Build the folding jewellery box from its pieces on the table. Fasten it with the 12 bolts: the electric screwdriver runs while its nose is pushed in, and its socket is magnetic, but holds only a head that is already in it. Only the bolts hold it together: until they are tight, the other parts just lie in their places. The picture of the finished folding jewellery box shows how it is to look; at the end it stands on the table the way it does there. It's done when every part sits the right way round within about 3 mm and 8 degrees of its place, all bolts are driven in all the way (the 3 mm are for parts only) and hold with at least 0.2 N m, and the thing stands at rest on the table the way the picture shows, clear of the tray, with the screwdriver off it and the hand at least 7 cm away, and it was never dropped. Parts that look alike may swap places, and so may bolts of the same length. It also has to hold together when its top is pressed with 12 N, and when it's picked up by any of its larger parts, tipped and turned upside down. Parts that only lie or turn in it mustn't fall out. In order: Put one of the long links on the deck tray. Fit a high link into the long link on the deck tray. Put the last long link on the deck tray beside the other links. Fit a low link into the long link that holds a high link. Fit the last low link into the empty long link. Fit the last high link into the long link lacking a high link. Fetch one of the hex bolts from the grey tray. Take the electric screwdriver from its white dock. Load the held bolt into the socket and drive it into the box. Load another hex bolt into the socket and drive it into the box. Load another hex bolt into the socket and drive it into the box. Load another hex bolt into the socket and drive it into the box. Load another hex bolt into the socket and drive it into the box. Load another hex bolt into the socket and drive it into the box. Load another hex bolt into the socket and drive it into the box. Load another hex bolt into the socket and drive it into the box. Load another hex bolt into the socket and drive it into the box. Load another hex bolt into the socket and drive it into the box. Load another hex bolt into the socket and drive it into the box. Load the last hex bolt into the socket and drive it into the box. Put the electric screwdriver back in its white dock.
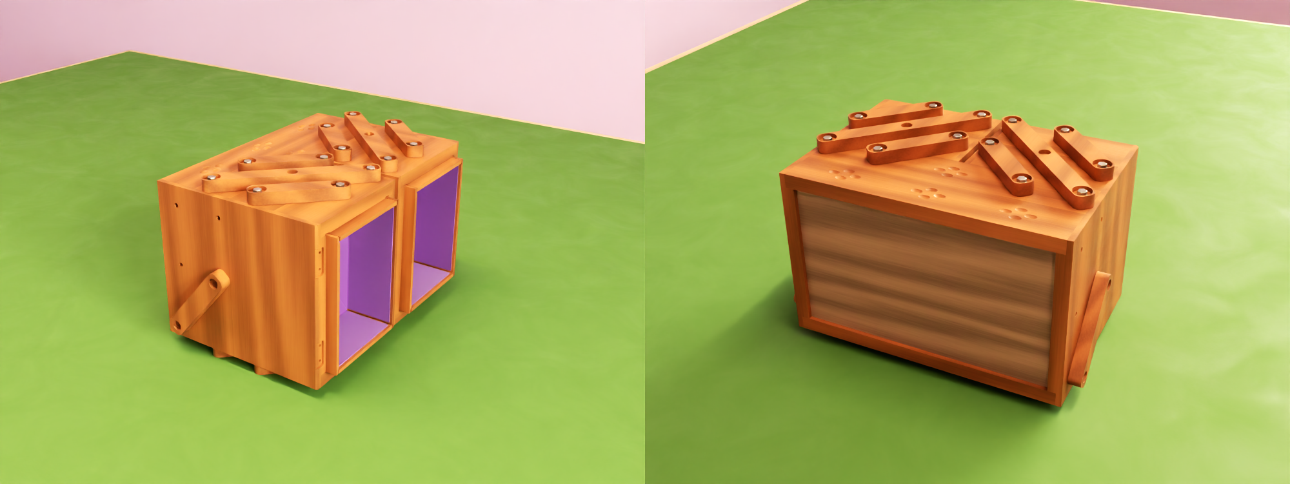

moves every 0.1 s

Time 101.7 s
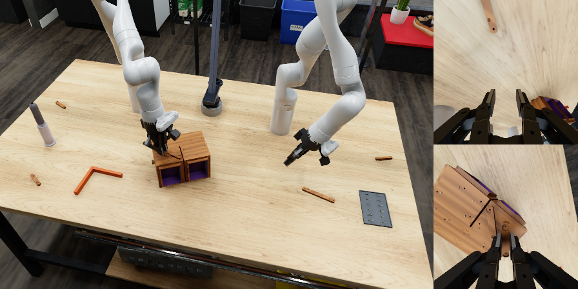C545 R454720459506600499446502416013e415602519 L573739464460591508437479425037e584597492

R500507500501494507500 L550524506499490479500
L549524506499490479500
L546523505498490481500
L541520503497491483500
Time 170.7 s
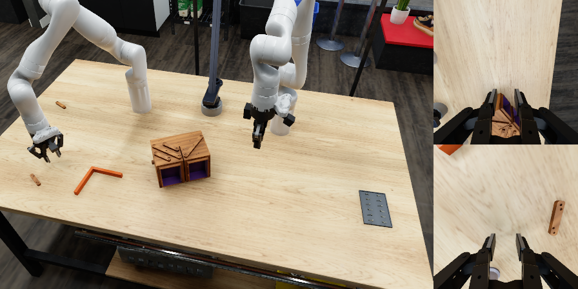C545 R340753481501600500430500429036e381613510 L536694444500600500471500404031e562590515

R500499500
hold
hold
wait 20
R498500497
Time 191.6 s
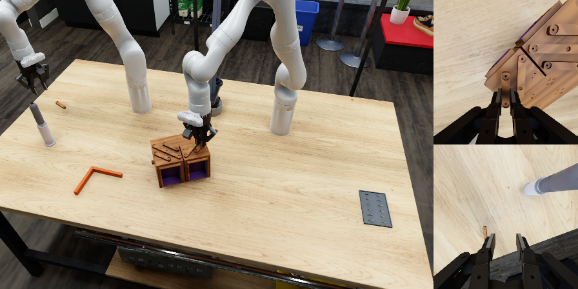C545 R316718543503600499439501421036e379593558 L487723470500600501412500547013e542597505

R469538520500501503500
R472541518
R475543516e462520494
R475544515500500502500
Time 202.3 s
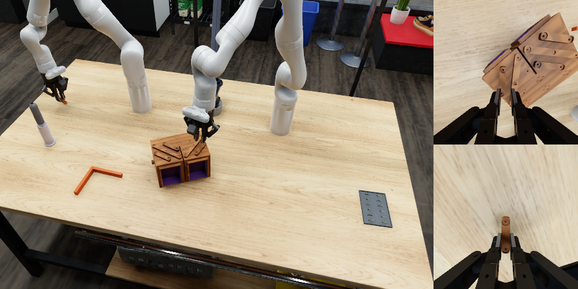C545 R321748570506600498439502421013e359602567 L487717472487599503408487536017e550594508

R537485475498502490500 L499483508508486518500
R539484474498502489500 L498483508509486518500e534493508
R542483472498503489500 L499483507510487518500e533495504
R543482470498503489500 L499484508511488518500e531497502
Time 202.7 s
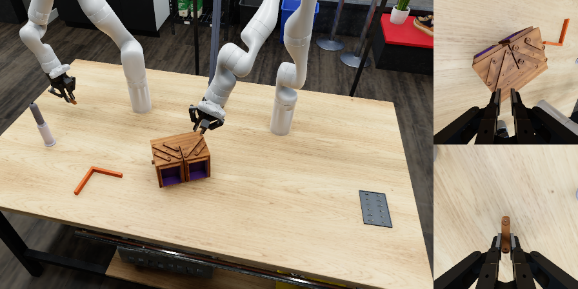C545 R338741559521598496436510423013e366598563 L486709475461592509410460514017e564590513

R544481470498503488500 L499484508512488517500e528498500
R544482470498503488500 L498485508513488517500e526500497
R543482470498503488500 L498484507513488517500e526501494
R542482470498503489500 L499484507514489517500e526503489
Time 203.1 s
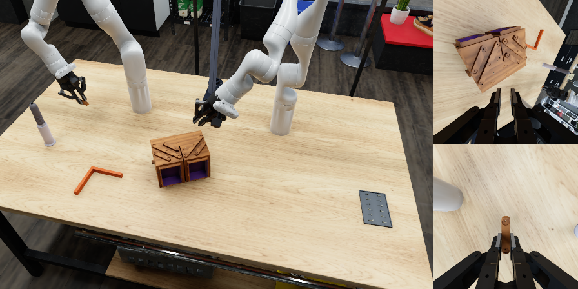C545 R357733546536593492435519426013e374595561 L485702479438577514422439490017e576590513

R541482471498503489500 L499483507515490517500
R542482471498503488500 L499484507515491517500
R542482471498502488500 L498485507514492515500
R542483471498502489500 L499488505511494512500
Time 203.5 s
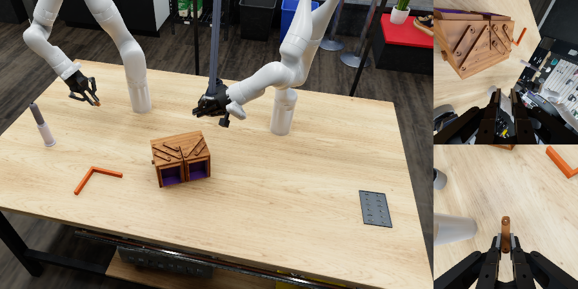C545 R376725534551586489437528428013e379593559 L485695482420557518440427467017e583591509

R542484471499503488500 L500492503507497508500
R542484471499503488500 L500497501504499504500
R542484471498503488500 L500499501
R542481471498503488500
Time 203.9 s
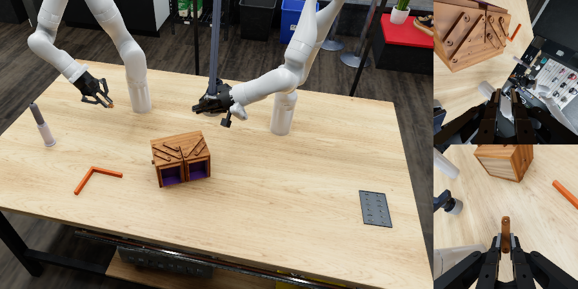C545 R394718521564576486439538430013e382593557 L485693482416550519447425460017e585592506

R542480471499503488500
R543480471499502489500
R544481471499502488500
R543481470499503488500
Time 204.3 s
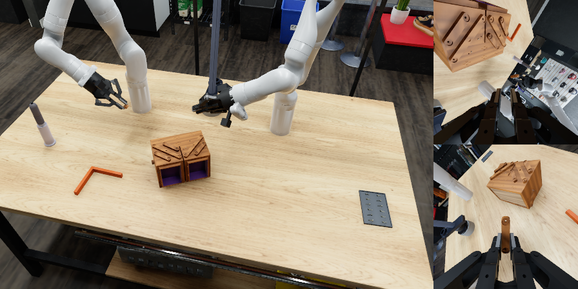C545 R413709509575564484445548432013e384593553 L485693482416550519447425460017e585592506

R542482470499503488500
R542481470499503488500
R541480470499502488500
R541480470499502488500
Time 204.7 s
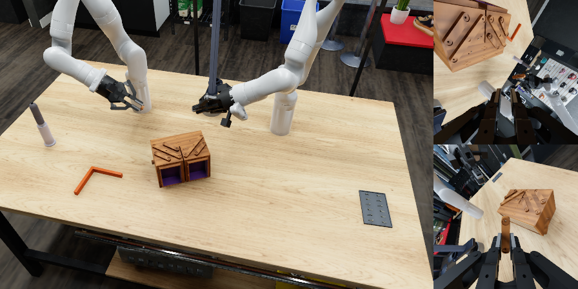C545 R432701497584551482452557433013e384594548 L485693482416550519447425460017e585592506

R541481470499503488500
R541481470499503488500
R541481471500502488500
R541480470500502488500
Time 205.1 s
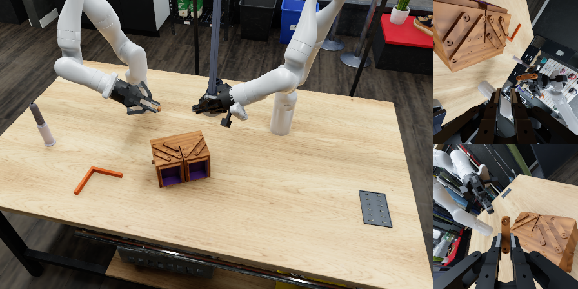C545 R450693484592535481461565435013e383597539 L485693482416550519447425460017e585592506

R540481470500502489500
R538484471500502489500
R534487474499502490500
R524491481500502493500
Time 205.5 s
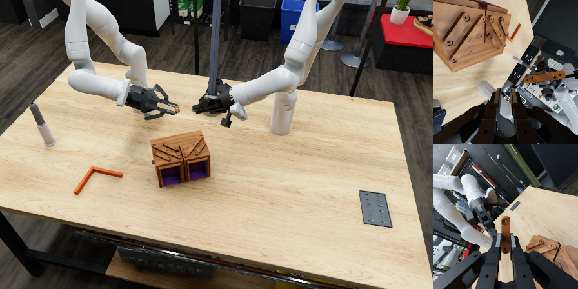C545 R467686473596521480471571435013e382602528 L485693482416550519447425460017e585592506

R514495488500502496500
R505498494
hold
hold
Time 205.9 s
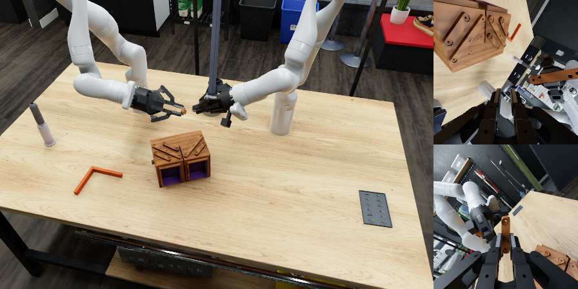C545 R471684470596517478473572436013e383603525 L485693482416550519447425460017e585592506

hold
hold
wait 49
L501500500
R496499501498499504500 L505498499
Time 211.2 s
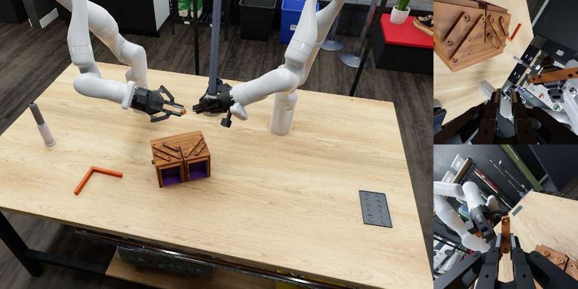C545 R471684470596518479472571436013e383603526 L485693482415550519447425460017e585592506

R491499503496498510500 L512495497499500500492
R488503504492496518500 L525496492496502499500
R489509504489494524500 L536500488493504498500
R496516505487492528500 L543508485489507497500
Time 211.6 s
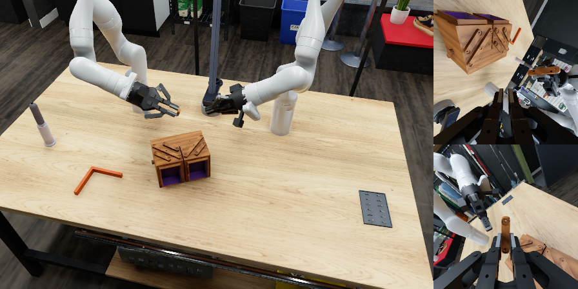C545 R466687471589541481460552424013e390596537 L497692479417553518444423468008e586591512

R504523505486489529500 L546515484486509495500
R508526505485486528500 L546517484486510494500e512502498
R508525504484484528500 L545516485487510494500
R508523504485482526500 L542515485487510495500
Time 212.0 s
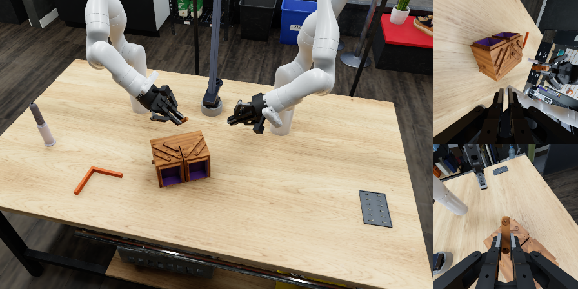C545 R469697473570570485465515408013e401592544 L517699472424563516435424492008e591591512

R507520503486481523500 L539515486488510495500
R506519503487480521500 L536514487489509495500
R506517503489478520500e521500496 L537514487490509495500
R505517503490477519500e527501494 L538514487490510495500
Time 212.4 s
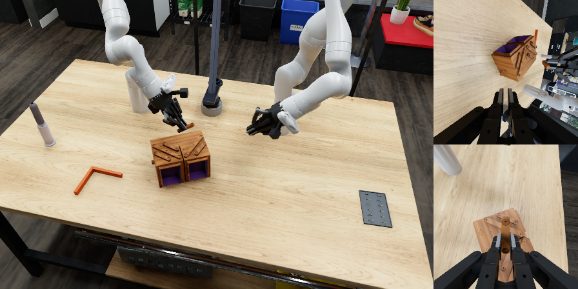C545 R472705474550586490496491401013e408591543 L533705467431571515431429514008e595592511

R505518503490475519500e528502492 L539515487489510495500
R505518503491472519500e526504489 L541516486489511495500
R505518503492469519500 L544517486489512494500
R504519502494466519500 L547518485489513493500
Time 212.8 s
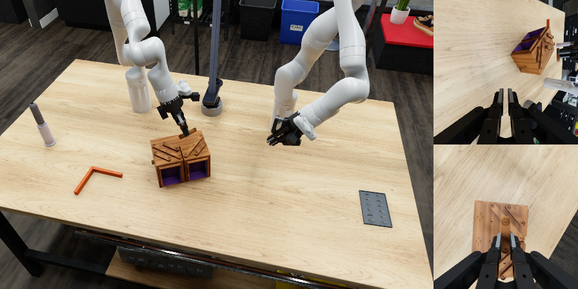C545 R474713475529596494542482411013e419593538 L552712461439578514430439537008e600594508

R503520502495464519500 L548518484488513493500
R501520502497464518500 L549517483488514494500
R500519502499466516500e525513479 L549517483489515493500
R499514501501474513500 L548517483490515493500
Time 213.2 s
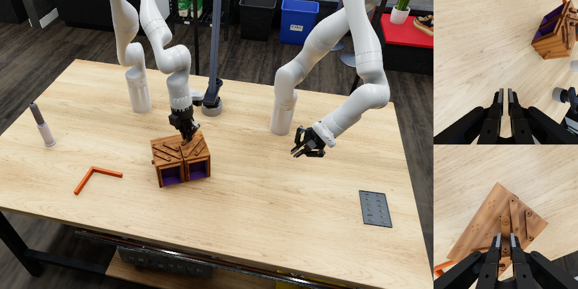C545 R475720475506600499584495445013e428598529 L573719455450586512435454561008e607598505

R499509501501484508500 L548517483490515493500
R499504501501493504500 L549518483490515492500
L548519483490515492500
L548518484491515492500
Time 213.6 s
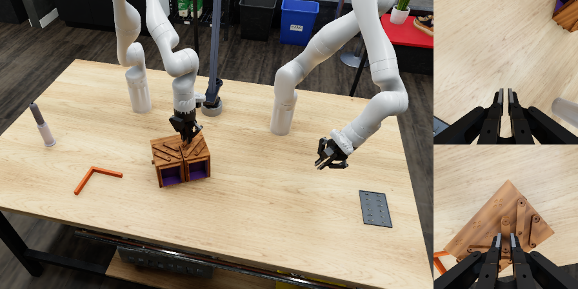C545 R475722475500600500589500454013e432600526 L594727448461592509448470580008e615602501

L549517484492516492500
L550517483493516492500
L549518483493516492500e521515491
L548517482493517492500
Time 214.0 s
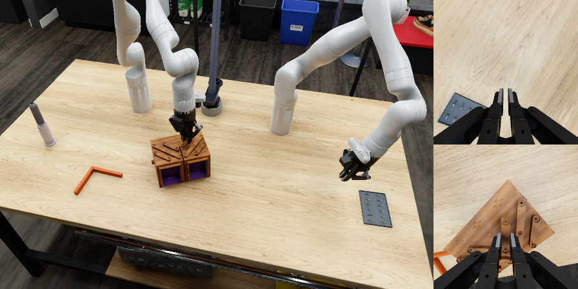C545 R475722476500600500589500454013e432600526 L616735441474596506466485593008e623608497

L547517481493517492500
L547516483494516492500
L547516485495516491500
L548515484496517491500
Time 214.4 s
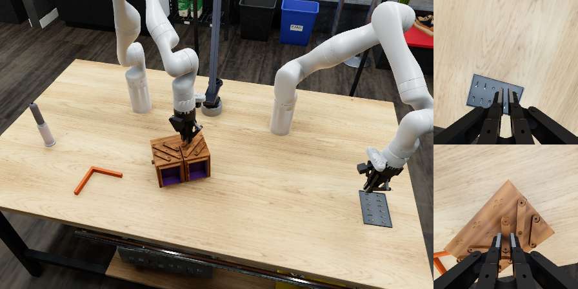C545 R475722476500600500589500454013e432600526 L637742434486599503490496599008e631615493

L547515484496517492500
L545515485497516492500
L539514487497514492500
L527511490498510494500
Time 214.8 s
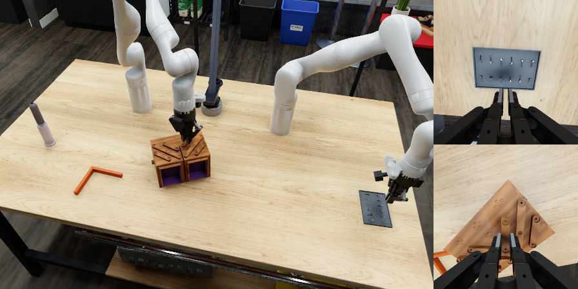C545 R475722476500600500589500454013e432600526 L655748428497600501512500599008e637623490

L518506494499506496500
L507502497
L501501499
hold
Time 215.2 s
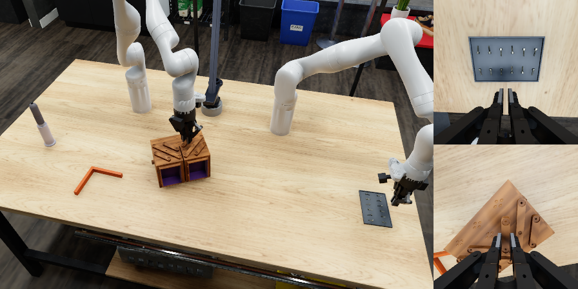C545 R475722476500600500589500454013e432600526 L658749427500600500516500599008e639625489

hold
hold
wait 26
R500501500 L500501499
R500503500 L497504499500501500500
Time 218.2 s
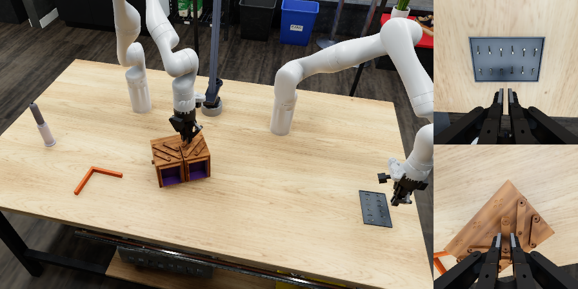C545 R475722475500600500589500454013e432600526 L658749427500600500516500599008e638624489

R500505501 L493509498
R500506501 L489516496500502500500
R500505500499499500500 L488520496500503500500
R500504500 L491519498
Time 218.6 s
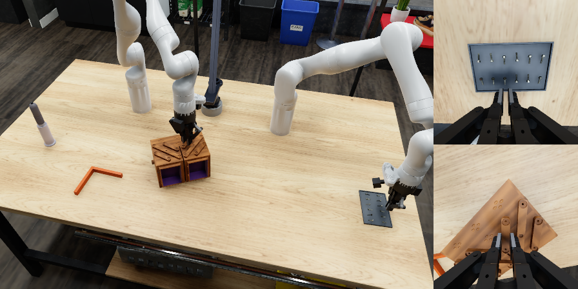C545 R475724476500600500589500454013e432600525 L654755426500600500519500598008e638627485

R500503500 L496513499499501500500
R500502500 L499508500
R499502500 L501506501
R499502500 L501505500
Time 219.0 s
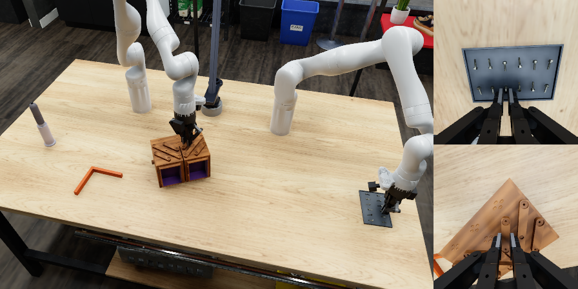C545 R475725476500600499589500454013e433600525 L653760426500600500520500598008e639629484

R499503500 L501503500
L500503500
hold
hold
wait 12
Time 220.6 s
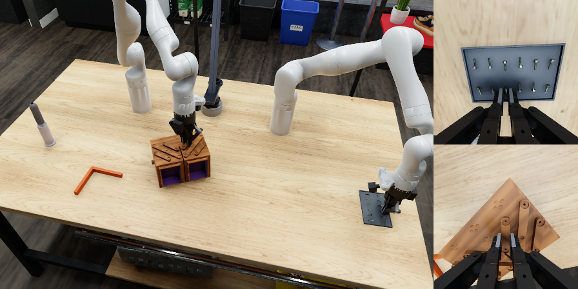C545 R475726476500600500589499454013e432600525 L653760426500600500520500598008e639629484

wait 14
R500502500500500500514
R500502500500500500504
hold
hold
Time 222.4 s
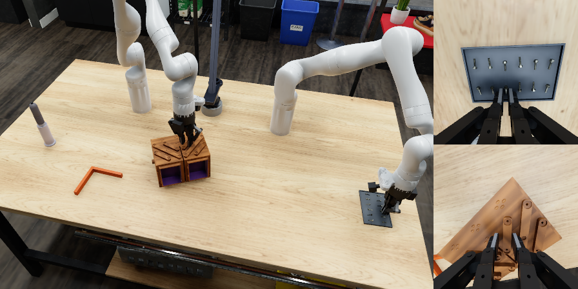C545 R475726476501600500589499454016e432601524 L653760426500600500520500598008e639629484

hold
hold
hold
R500496500
R499490500
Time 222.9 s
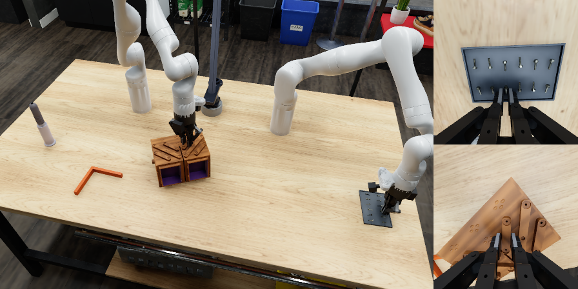C545 R475726476500600500589500454017e432601524 L653760426500600500520500598008e639629484

R498481495500497500500
R496475490500492500500
R490474480500484500500e483500494
R484478472501477500500e474506481
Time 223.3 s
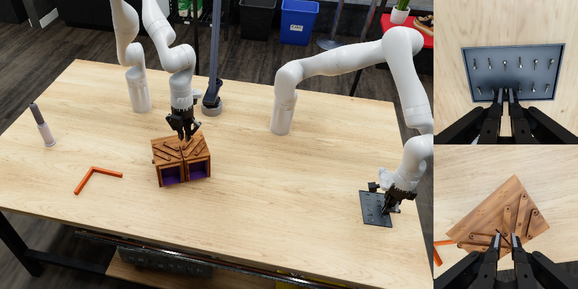C545 R473716471501600499594499466017e428599525 L653760426500600500520500598008e639629484

R481482468501475501500e470511473
R484483470500476501500e472513473
R488487476500482500500
R492492484501489500500e486508486
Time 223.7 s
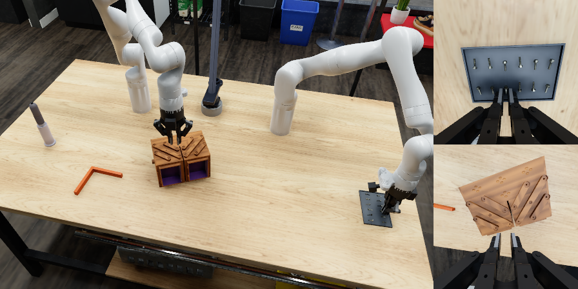C545 R466708459500600500600500499017e417603516 L653760426500600500520500598008e639629484

R497497493501494500500
R499499497
hold
hold
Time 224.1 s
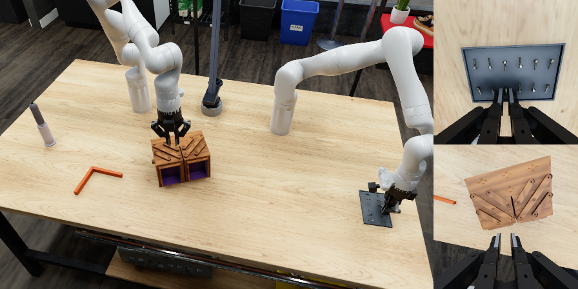C545 R465707457500600500600500504017e415605513 L653760426500600500520500598008e639629484

hold
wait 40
L500503500500500500497
hold
hold
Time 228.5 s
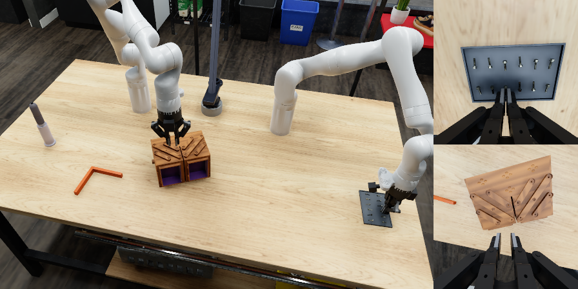C545 R465707457500600500600500504017e415605513 L653760426500600500519500598002e639629484

hold
R498500501500501501539
R492500503500504503500
R483500507499509505500 L499500500
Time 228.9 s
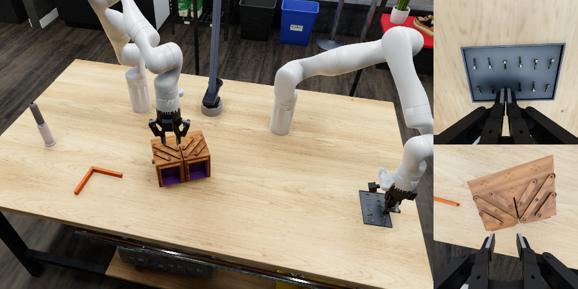C545 R463707458497600500600503500049e415605514 L653760426500600500520500598002e639629484

R471499513499516509500 L499494500
R461499518498521512500 L494485501501500502500
R456499520497523514500 L483476503501500506500
R453498520496524514500 L469475507502500510500
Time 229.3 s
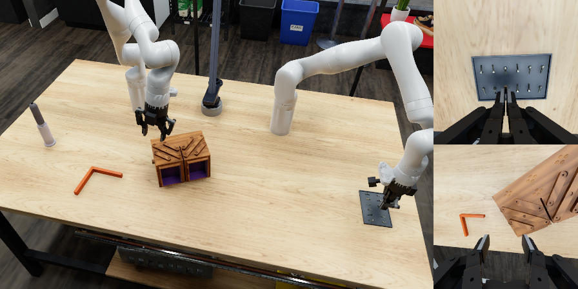C545 R445707465480598500593519468056e417600522 L648753427494600501520500598002e639626486

R453497520494524514500 L458479512504501514500
R452496520493523514500 L451481515504501517500
R452496521493522513500 L449482515504500518500
R451496521492521513500 L448483514504500518500
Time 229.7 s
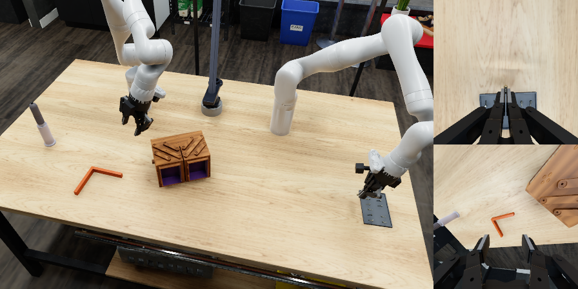C545 R424706474461592500571530437056e418596531 L627744432471596506520500598002e640624491

R451497522491520512500 L448485514505501518500
R451498523491519511500 L449486515505500518500
R450498523490517510500 L450485515504500518500
R450498523490516509500 L451484515504500518500
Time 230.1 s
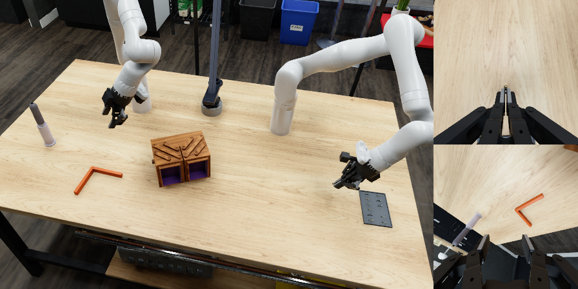C545 R402705484447585500546528416056e416592540 L605737438448585511521500598002e643625494

R450498522491515508500 L449485516504500518500
R451498521491513507500 L449486515504500518500
R451498520491512506500 L449485514504500519500
R451498520492511505500 L451484514504500518500
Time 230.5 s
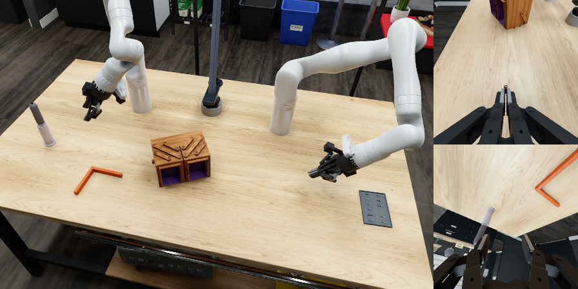C545 R381704492439580500525519405056e413590548 L583731444428567516521500598002e647630495

R451498521492510504500 L450484515505500518500
R452497521492509503500 L451483515504500518500
R452497520493508502500 L452483515504500518500
R451496520493508502500 L453482514504500518500
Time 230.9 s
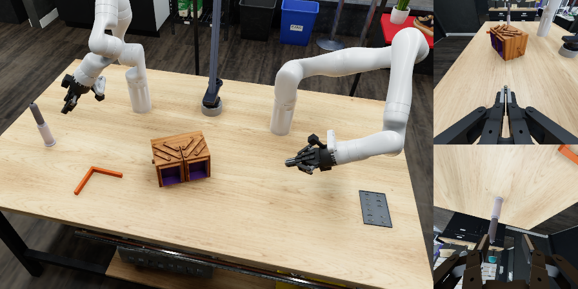C545 R359703501436577501511509401056e411588557 L562723450413546519521499598002e652637494

R451496521494507501500 L452482514504500518500
R453499519494506501500 L451483515504500518500
R456504516495505501500 L450484514504500517500
R463509512496504500500 L450487513503500514500
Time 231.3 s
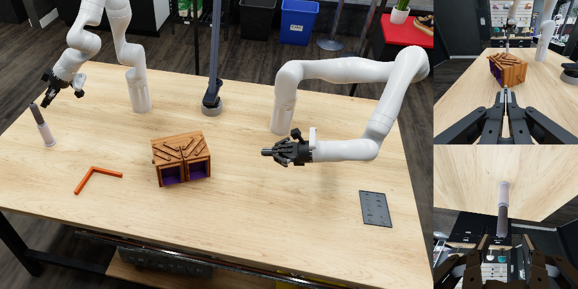C545 R339704509436577501501502400056e409588561 L541716456405522522522499598002e657650488

R475511507 L453492511502499510500
R486509502 L460498509502499506500
R494504500 L472501506
L483501504
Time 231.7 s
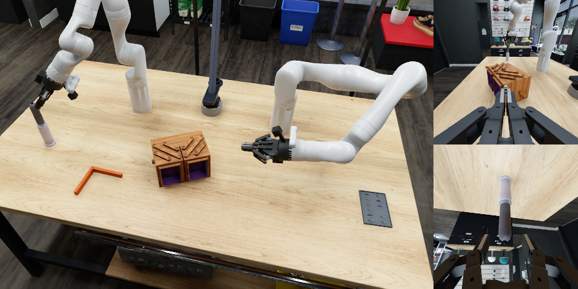C545 R334707510436577500500500400056e407588558 L526714459403514522522499598002e657659480

L493501502
hold
hold
hold
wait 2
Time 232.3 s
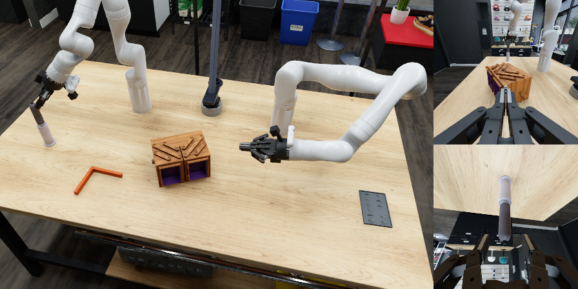C545 R334707510436577500500500400056e407588558 L525715460403514521521499598002e656660480

R500501500500501500500 L499500500
R497505500
R494510499 L500500500
R488518501
